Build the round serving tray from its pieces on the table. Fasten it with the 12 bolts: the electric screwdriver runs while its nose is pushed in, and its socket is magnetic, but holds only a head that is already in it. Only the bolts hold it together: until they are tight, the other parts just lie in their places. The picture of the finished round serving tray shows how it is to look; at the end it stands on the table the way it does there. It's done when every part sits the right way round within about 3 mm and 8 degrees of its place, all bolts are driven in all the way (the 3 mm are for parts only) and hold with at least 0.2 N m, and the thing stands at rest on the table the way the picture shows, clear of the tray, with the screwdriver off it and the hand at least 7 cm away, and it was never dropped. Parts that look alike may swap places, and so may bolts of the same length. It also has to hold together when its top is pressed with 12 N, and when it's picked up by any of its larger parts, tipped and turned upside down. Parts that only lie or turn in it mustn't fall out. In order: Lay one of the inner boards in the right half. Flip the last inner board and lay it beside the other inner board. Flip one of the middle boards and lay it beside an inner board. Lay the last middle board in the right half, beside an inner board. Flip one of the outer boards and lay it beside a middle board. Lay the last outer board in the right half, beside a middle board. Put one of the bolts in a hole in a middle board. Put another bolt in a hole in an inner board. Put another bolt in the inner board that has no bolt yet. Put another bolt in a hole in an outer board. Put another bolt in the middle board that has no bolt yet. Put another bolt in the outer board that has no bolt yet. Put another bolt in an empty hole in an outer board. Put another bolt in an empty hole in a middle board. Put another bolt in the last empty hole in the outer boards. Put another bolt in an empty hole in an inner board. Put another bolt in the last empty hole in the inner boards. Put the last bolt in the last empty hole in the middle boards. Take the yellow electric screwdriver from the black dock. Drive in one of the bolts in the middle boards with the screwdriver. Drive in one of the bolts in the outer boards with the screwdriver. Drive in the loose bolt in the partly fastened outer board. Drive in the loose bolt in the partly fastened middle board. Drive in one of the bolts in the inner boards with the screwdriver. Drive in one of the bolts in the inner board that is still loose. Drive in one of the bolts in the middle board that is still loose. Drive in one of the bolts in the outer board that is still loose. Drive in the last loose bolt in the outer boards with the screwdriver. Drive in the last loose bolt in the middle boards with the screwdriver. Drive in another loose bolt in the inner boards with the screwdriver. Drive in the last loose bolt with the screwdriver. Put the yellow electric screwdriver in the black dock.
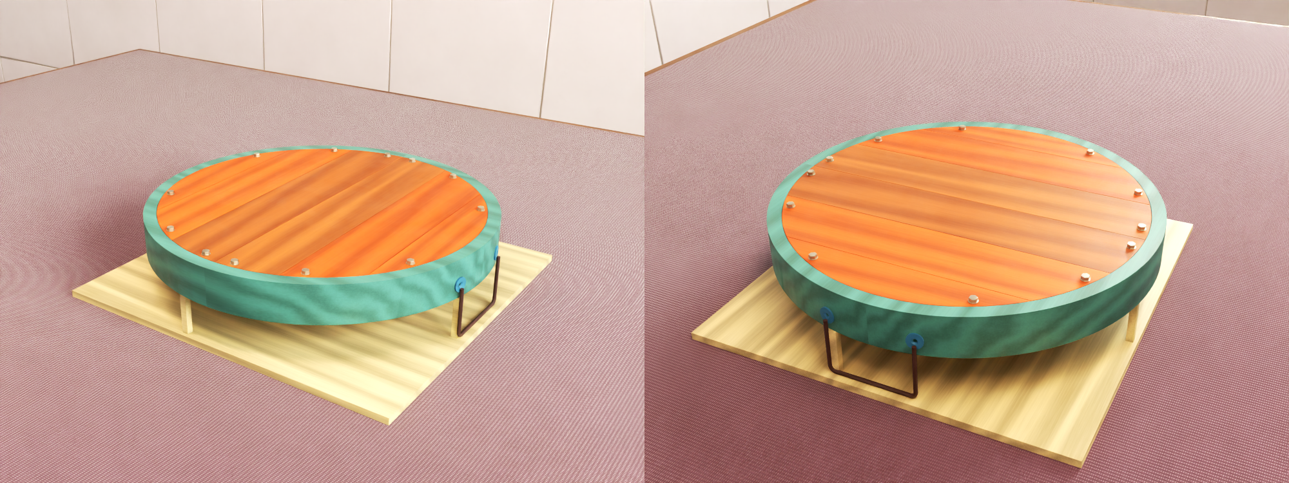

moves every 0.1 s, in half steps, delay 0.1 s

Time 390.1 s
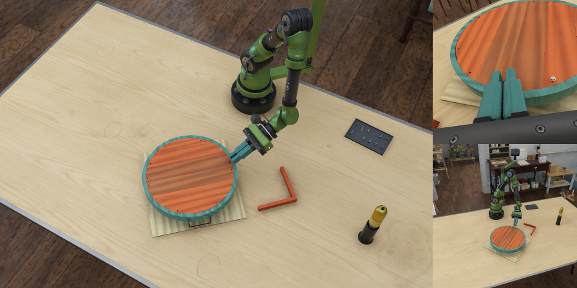C555 R513838465423542452447500585006e558742522

R496512501
R500508500
R502506500
hold
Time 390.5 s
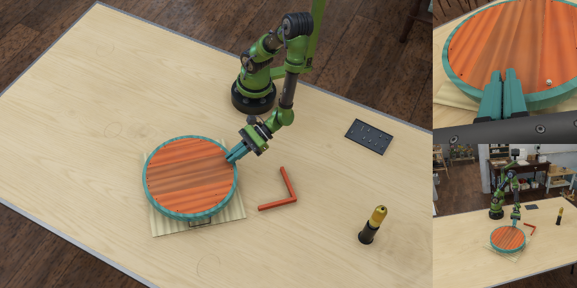C555 R511840466423542452447500585006e559743519

R500502500
R498502499
hold
hold
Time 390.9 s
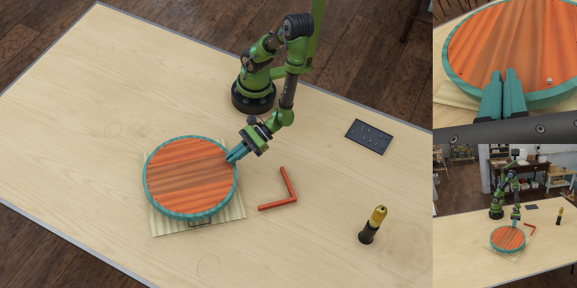C555 R511841466423542452447500585006e560744519

hold
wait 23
R500502500500500500514
R500502500500500500505
hold
